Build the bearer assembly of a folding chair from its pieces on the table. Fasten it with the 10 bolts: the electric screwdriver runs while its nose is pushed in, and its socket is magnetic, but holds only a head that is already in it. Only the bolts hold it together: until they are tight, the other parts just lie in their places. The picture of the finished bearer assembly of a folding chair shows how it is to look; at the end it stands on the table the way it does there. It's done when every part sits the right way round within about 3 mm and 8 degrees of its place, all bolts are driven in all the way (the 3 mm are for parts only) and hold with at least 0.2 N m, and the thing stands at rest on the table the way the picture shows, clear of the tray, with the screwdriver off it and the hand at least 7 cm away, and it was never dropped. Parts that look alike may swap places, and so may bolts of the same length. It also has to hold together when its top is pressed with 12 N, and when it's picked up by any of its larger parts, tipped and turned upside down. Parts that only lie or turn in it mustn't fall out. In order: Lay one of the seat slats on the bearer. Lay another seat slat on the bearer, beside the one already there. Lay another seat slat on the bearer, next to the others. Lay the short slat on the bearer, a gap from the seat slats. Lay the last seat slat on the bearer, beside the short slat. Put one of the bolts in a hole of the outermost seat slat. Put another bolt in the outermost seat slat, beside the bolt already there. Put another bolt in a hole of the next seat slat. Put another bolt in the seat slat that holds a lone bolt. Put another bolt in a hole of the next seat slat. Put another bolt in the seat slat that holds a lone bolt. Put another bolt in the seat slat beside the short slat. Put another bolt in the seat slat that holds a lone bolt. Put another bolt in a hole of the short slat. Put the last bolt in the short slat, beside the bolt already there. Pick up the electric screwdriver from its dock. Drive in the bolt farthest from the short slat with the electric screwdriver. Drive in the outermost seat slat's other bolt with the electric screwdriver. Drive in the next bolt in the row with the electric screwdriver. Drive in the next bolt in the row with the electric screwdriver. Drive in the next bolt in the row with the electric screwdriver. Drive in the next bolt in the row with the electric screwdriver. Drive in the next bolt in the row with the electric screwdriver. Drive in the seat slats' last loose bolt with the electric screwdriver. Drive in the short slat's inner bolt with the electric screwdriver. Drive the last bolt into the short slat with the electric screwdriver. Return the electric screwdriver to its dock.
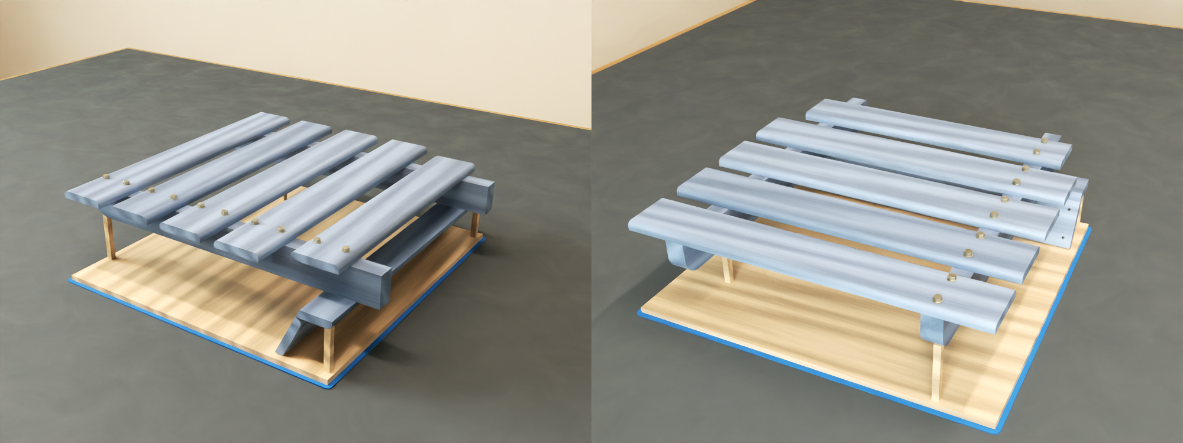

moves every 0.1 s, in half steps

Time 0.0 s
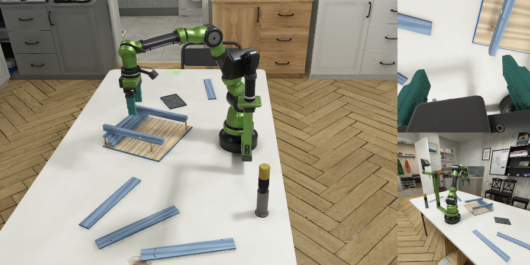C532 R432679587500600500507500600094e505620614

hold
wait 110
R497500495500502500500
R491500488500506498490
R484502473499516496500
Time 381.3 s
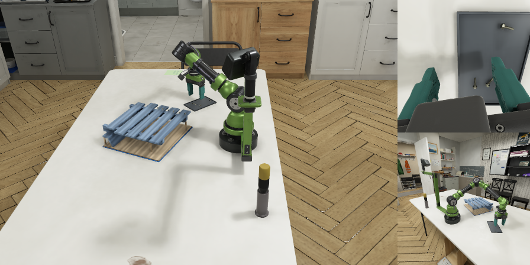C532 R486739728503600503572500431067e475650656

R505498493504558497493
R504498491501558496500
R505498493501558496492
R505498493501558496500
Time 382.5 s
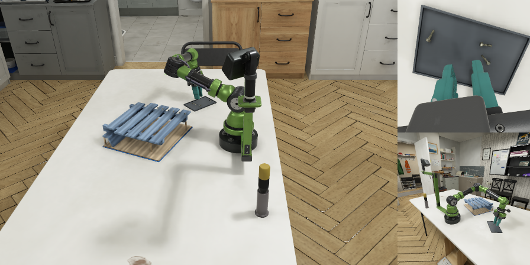C532 R489737722514599492452500413022e465666652

R504498489496556493493e496526511
R504498489494558493500
R502500489493558495495
R502500489493556495500
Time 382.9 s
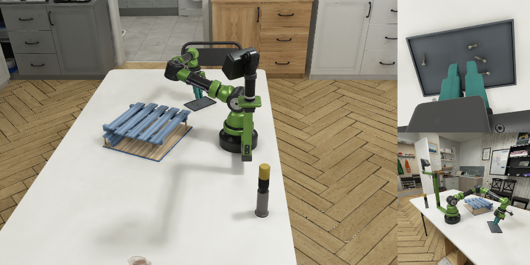C532 R490737720513597482419500441010e465671655

R502498489491556496500
R502496489491558496500
R500498490491558498500
R500498490489556498500
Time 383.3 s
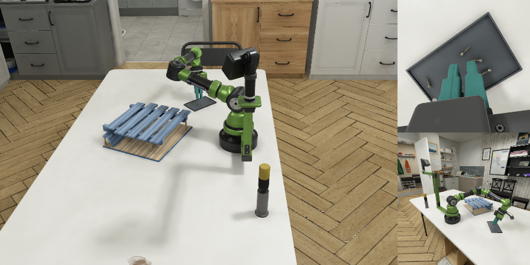C532 R490737718507596472403500475010e467673659

R498498490488556501500
R498498490488556501500
R498498490488556501500
R498496492488556502500e507510515
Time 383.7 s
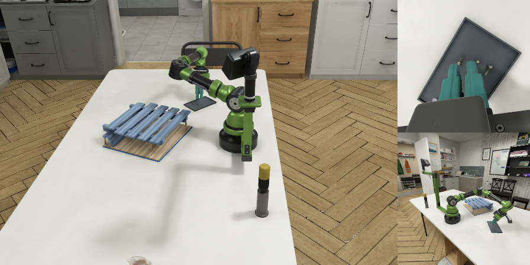C532 R490736716492593463403500522010e469673664

R496496493489556504500
R496498493489556506500
R496498493489556508500
R498498492491550508500
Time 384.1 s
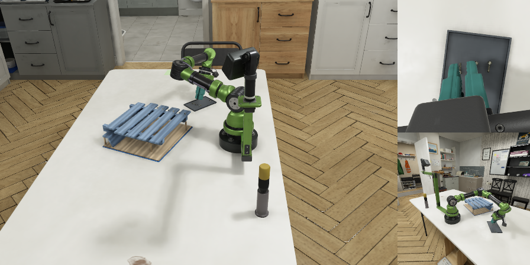C532 R489736714472589463420500561010e470675666

R500498492493542506500
R500500492495530505500
R503502493497518505500
R501502496498510502500e502492502
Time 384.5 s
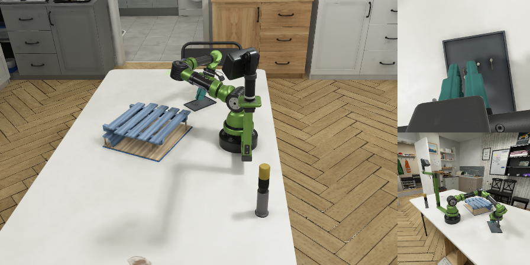C532 R489735712460586468437500578010e470675666

hold
hold
hold
hold
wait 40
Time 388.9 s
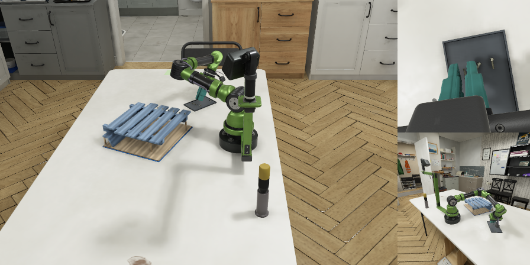C532 R489736712459586469439500579010e470674666

R500502500496498503500
R502504500493496508500
R502510498488494513500
R502516498482492520500
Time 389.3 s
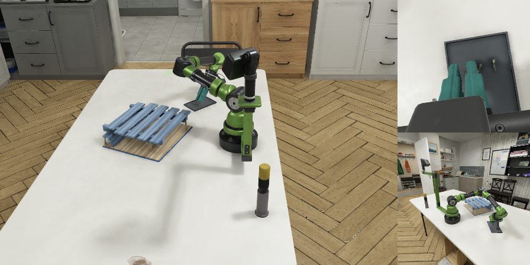C532 R489737712455580461436501577010e473673670

R500518500481490525500e556476554
R500518500482490522500
R500518500487492515500
R500514500492496510500
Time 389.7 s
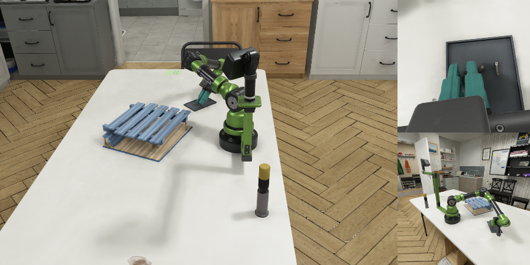C532 R489741712447568449431500572010e483670680

R500510498
R500506498
hold
hold
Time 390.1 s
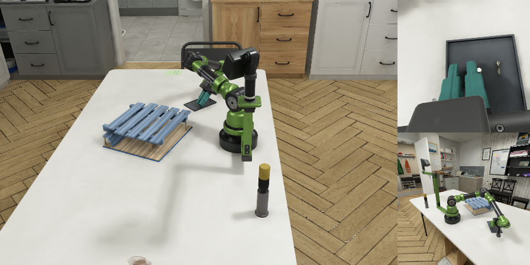C532 R489742712446567449431500572010e484671681

hold
R500500500500500500490
hold
hold
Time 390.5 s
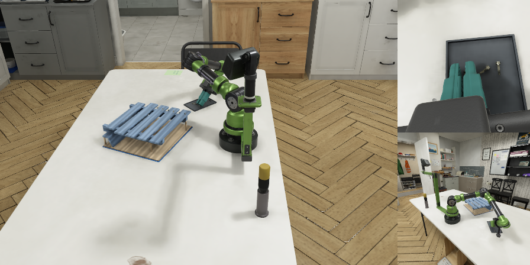C532 R489742712446567448431500572006e484671681

hold
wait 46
R498496500
R498490498500498500500
R491482498500492500500
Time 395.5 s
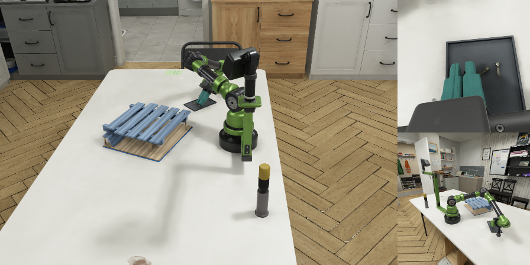C532 R489741712446567448430500572006e484670680

R485474497500482500500
R474468495500468498500
R464466493502456498500
R458468495504448499500
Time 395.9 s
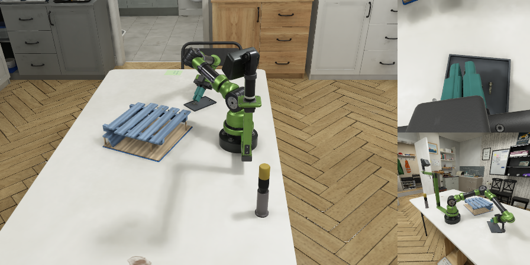C532 R485736711457567440419500559006e484665678

R458474495504444499500
R458478497506442499500
R460480496508444498500
R460480494508444500500
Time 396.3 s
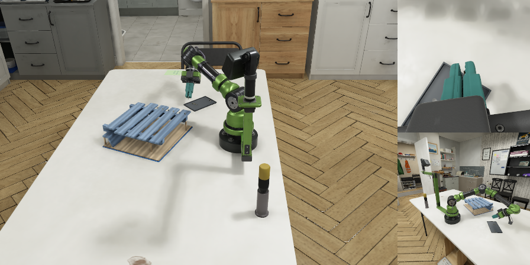C532 R476730710486570430402500520006e484662676

R458478493510444500500
R457478491513444501500
R459480488515444503500
R460482486515444505500
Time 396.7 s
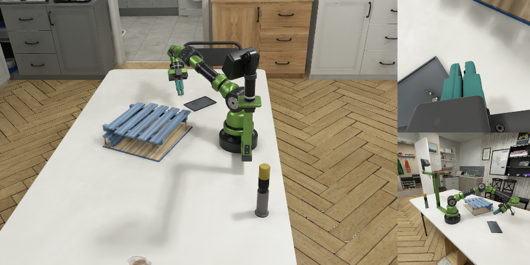C532 R466725707517577439404500473006e480661671

R460482484518444506500
R461484482518446508500
R463484479517446511500
R464484477517446515500
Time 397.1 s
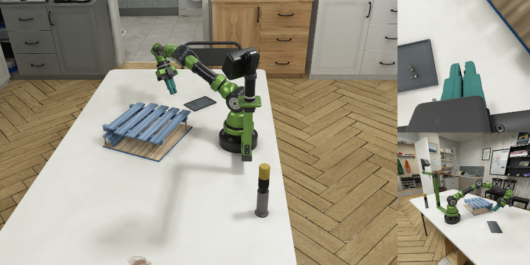C532 R458721703533585460423500436006e474655659

R466486473518448519500
R468486472517448521500
R469486470515448521500
R471486467514450526500e531438442
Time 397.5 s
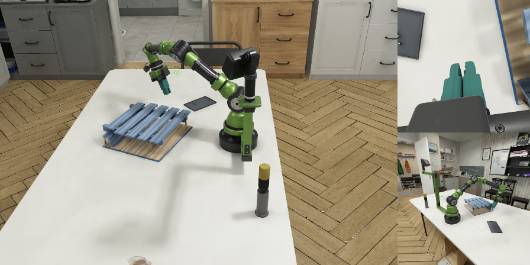C532 R451719698532593482449500414006e475644644

R472488465510452529500
R474488463509452531500
R475492458507450531500
R479494457503452532500
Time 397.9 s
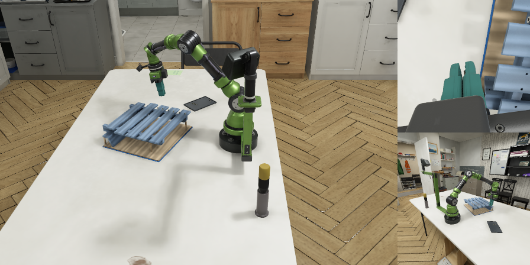C532 R446716690514599498484500401006e485631634

R480494455501454535500
R480496453497454535500
R481502451493454536500
R485506456493460532500
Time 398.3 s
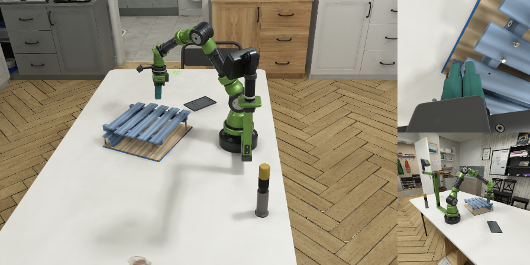C532 R441716679486599496524500403006e498623632

R488512462492468528500
R492514471492476520500
R494512481494484511500
R496506491497492505500
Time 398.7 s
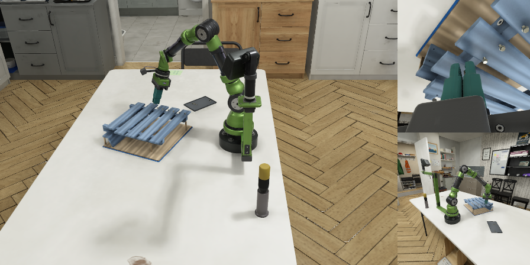C532 R439718672472595487542500409006e502621634

R499504496
hold
hold
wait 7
R498500498
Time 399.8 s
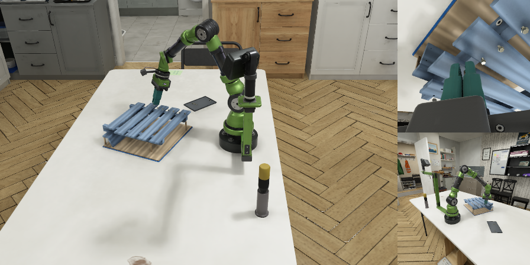C532 R439719672472595487543500410006e501621634

R495502497
R491504496
R491506496
R491508496
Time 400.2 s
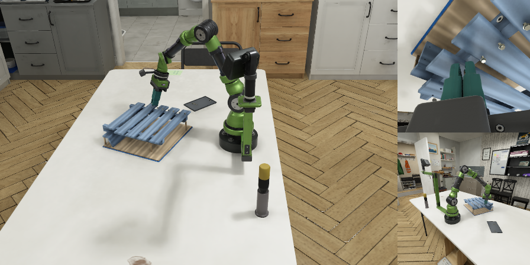C532 R437720671472595487543500410006e500622634

R493508495
R495506497
R498504498
R498504500
